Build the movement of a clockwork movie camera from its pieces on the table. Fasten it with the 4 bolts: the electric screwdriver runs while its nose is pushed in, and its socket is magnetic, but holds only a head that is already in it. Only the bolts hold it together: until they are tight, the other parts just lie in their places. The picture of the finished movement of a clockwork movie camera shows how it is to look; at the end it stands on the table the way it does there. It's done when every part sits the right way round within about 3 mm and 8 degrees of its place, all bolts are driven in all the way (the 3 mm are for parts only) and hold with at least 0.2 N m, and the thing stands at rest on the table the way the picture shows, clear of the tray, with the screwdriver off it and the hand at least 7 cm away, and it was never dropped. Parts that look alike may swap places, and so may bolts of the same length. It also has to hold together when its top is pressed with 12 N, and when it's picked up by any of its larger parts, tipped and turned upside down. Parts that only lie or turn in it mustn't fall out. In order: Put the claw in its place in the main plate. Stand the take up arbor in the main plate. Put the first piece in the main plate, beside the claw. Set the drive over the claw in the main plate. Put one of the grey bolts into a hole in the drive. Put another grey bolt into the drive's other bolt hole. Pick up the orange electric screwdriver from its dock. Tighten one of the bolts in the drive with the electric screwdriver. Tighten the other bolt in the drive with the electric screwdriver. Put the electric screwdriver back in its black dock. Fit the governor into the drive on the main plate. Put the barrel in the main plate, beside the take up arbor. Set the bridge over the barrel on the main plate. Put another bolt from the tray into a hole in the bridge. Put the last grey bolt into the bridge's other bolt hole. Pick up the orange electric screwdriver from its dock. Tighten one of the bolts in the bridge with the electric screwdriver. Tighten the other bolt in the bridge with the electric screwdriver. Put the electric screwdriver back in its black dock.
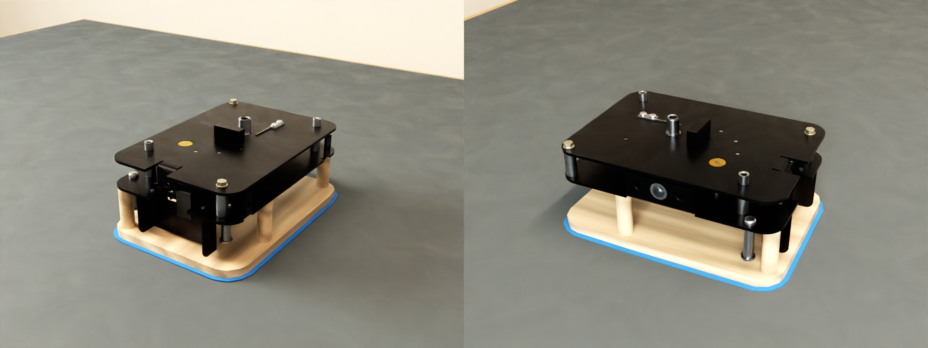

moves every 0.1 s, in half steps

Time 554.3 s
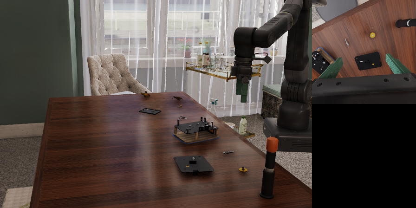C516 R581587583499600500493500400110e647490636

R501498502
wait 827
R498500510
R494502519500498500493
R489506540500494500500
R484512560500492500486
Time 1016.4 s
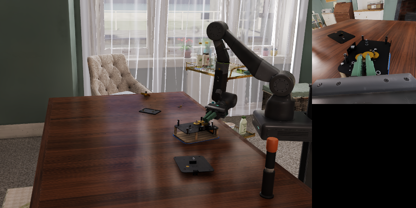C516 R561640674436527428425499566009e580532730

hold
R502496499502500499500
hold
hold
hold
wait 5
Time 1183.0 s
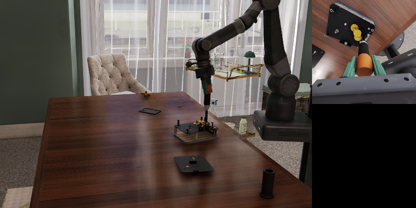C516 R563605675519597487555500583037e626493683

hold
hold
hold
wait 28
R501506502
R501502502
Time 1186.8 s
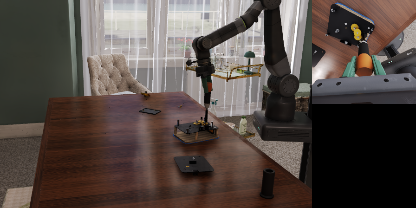C516 R563602675519597487556500583037e629492683

R502472495
R506474486
R511478478
R515486472
R515494469
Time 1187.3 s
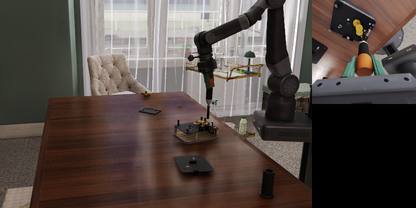C516 R565597670519597488556500583037e633491683

R512498476
R509498486
R504498495
hold
hold
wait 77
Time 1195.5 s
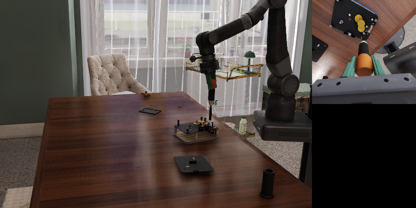C516 R567597666519597487556500583037e634490682

R501502502
R502508504
R503514505
R501514506
R500512504
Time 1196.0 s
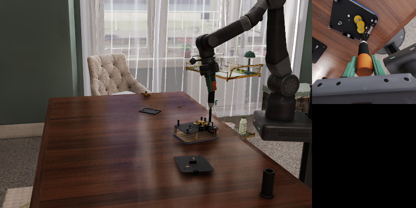C516 R567600667519597487556500583037e633491682

R501506502
R501500502
R501498502
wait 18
R502498499
hold
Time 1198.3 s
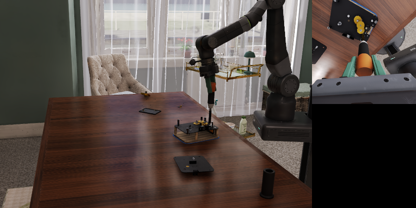C516 R567601667519597487556500583037e632491682

hold
R500500500
hold
R503500501
R503500501
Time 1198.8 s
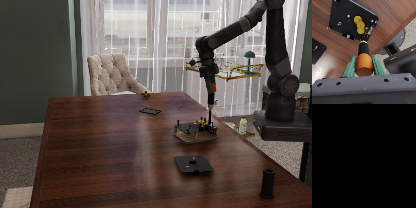C516 R567602667519597487556500583037e631491682

hold
R501500502
hold
R501502502
hold
R501502502
R501504502
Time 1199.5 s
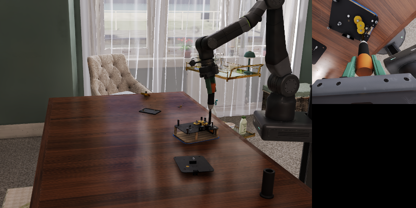C516 R567602667519597487556500583037e631491682

hold
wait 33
R501502502
R502504504
hold
R503504501
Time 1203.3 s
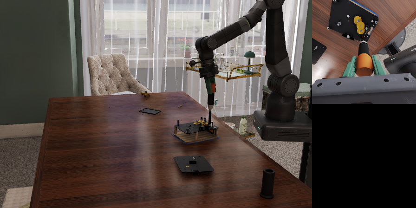C516 R567603667519597487556500583037e631491682

R502504499
hold
hold
hold
hold
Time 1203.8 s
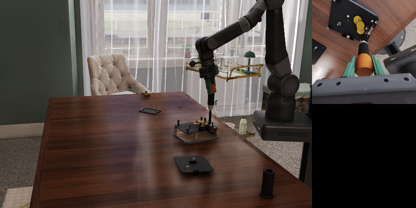C516 R567603667519597487556500583037e631491681

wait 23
R502502499
R502504499
R500504500
R500504500
R500506500
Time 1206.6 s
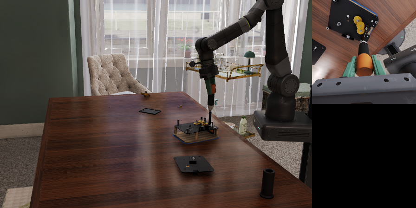C516 R567603667519597488556500583037e630491681

hold
R501506502
hold
R500508500
hold
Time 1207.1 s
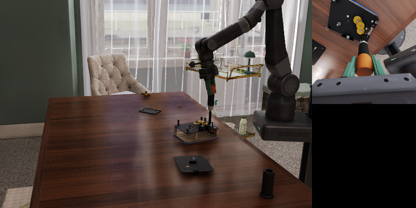C516 R567604667519597488556500583037e630492681

R502508499
R502510499
hold
R502510499
R502512499
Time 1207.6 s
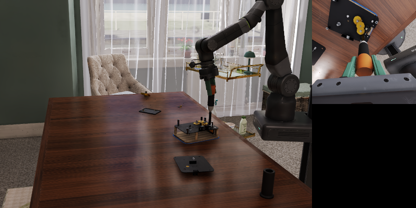C516 R567604667519597488555500583037e630492681

hold
R500512500
hold
hold
hold
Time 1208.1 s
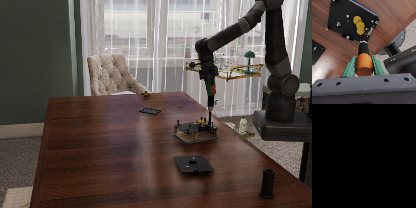C516 R567605667519597488555500583037e629492681

hold
hold
hold
hold
hold
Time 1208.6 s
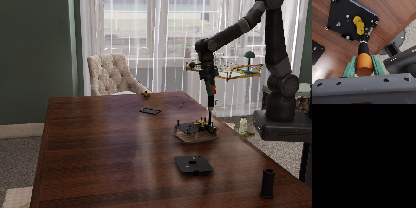C516 R567605667519597488555499583037e629492681

hold
hold
hold
hold
hold
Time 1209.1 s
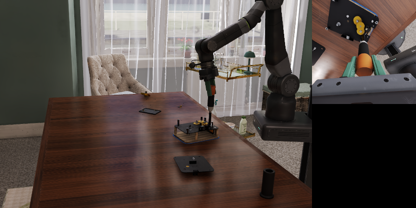C516 R567605667519597488555500584037e629492681

hold
hold
hold
hold
hold
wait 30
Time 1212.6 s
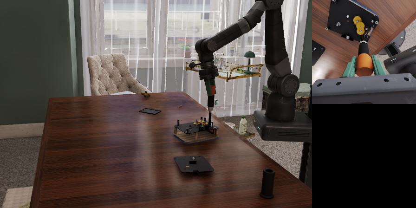C516 R567605667519597488555499583037e629492681

hold
hold
R502504499
R503500501
R501496502
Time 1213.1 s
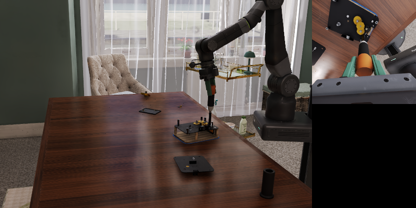C516 R567604667519597488555500583037e630492681

R501490502
R500484500
R502474499
R503466494
R504466482
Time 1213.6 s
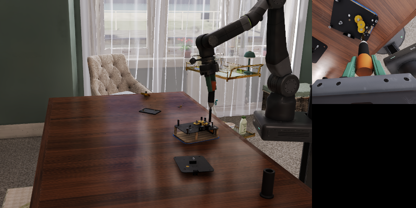C516 R567599666519597487556500583037e633491682

R508472464
R513474443
R520474422
R524476408
R523480406
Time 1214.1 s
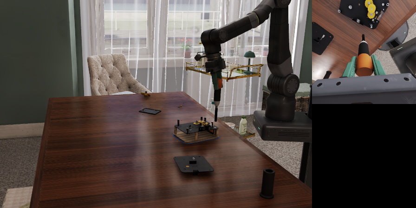C516 R571592646519597488555500583037e638490679

R521484407
R521486410
R521484410
R520484408
R517486408
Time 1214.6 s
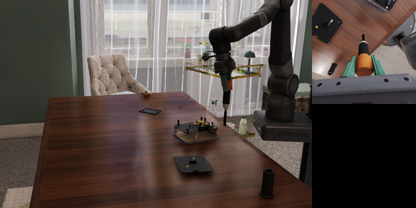C516 R577588620519597488555500583037e638491672

R517488412
R518488414
R521488410
R521490407
R522494409
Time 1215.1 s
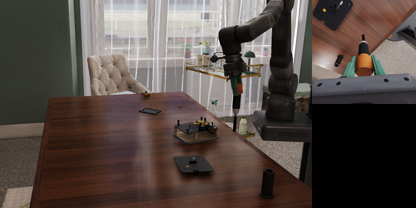C516 R582586594519597488556500583037e636494660

R522496412
R522496412
R521496410
R521494410
R521496410
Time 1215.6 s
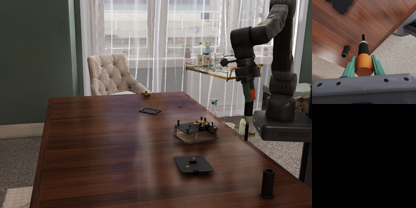C516 R587586569519597488556500583037e634500646

R522498412
R520498413
R519496411
R516498410
R516504410
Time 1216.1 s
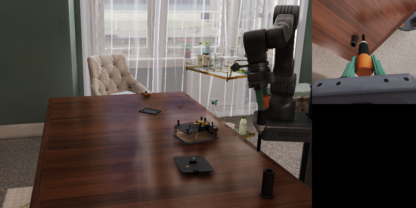C516 R592586543519597488555500583037e632511629

R518508414
R518508423
R514506436
R507502458
R505500475
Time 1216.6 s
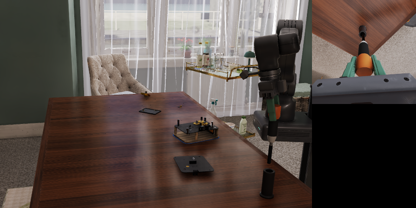C516 R596589525519597488556500583037e632525614

hold
hold
hold
hold
R501498502
hold
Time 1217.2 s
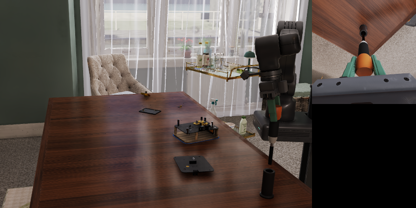C516 R596589524519597487556500583037e631526613

hold
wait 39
R500500504
R500506504
R502514504
R502520504
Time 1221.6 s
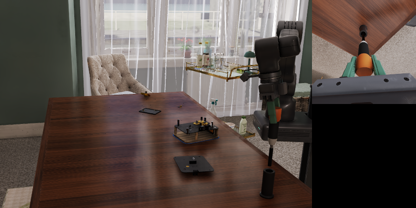C516 R596591525519597487556500583037e631526613

R502524504
R501522502
R501522502
R499518503
R499512503
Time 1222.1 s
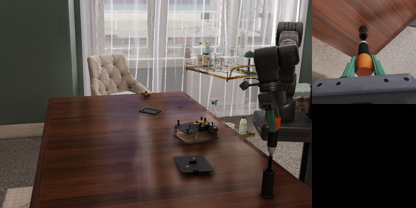C516 R596598525519597487555500583037e631527612

R499506503
hold
hold
hold
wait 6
R499502503
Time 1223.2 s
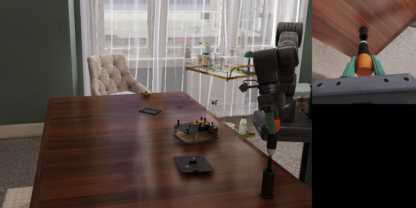C516 R596599525519597487556500583037e631527612

R499510503
R499522503
R502532504
R502540504
R504540503
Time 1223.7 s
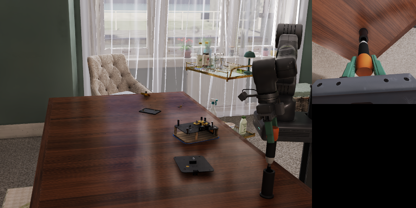C516 R596608525519597487556500583037e631529611

R502532504
R501524502
R499516503
R501512502
R501508502
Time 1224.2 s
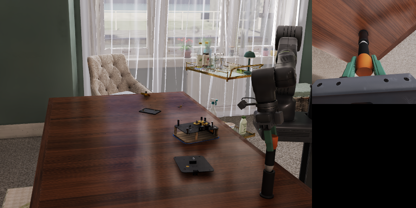C516 R596615525519597487556500583037e630531609

R501506502
hold
hold
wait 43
R501498502
R501502502
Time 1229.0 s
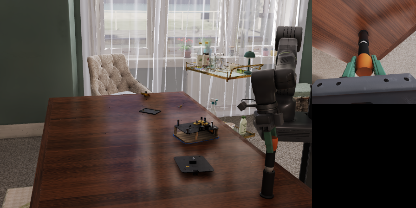C516 R596616525519597487556500583037e630531609

R501508502500500500519
hold
hold
hold
hold
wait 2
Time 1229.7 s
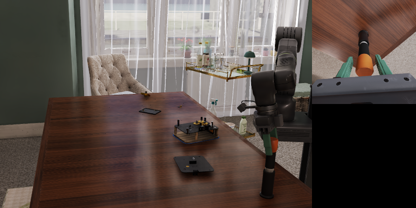C516 R596617525519597487556500583056e630532609

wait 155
R501496502
R501492502
R499484503
R498474501
R496468502
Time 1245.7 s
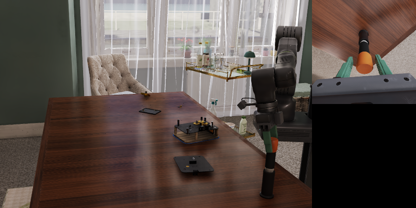C516 R595614525519597487556500583056e630531609

R497462504
R497460506
R497460511500502500500
R496466522501506502500
R494472544505512504500
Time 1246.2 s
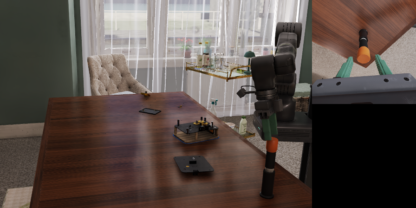C516 R594604527518598487557500582056e630526613

R488478567508520507503
R481482589509526509500
R480488603510530511497
R482494607510532511500
R482500607509530509493
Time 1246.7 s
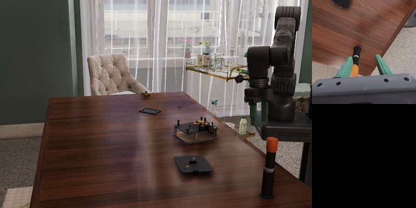C516 R590600551508599492576499565053e634511629

R478502604508532507500
R477500602508532507500
R483498601505532506500
R482500604504532507500
R481504605504532507503
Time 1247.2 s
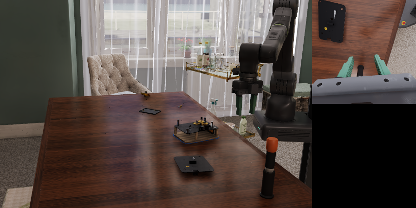C516 R584601580499600496592502539052e636500646

R478508604505532504497
R481510605503532505500
R482508607503532505493
R482506609502532504500
R482508607500532504500
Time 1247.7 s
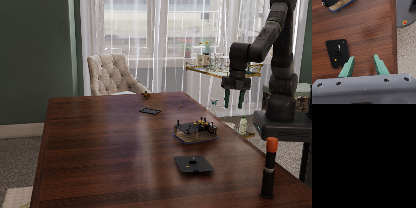C516 R578603609495600499600505508048e639493661

R482508604501532506500
R483510601502532504497
R481514602500532504500
R481516605500530504500
R481514605500530504500
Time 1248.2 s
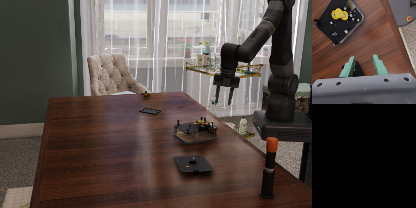C516 R573607638491600501597509478045e640490672

R480514603498532505500
R481516601499532507500
R481514598501532506497
R483514597498532505500
R483514597498530505496
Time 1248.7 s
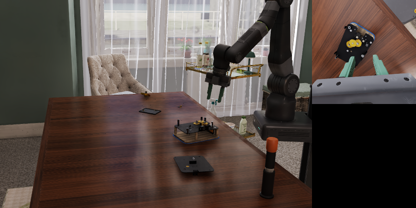C516 R568611665486599503585513449045e640489680

R485516596499530507506
R485518596499530507500
R481514598498530510500
R481516601498530510504
R481524598498530510500
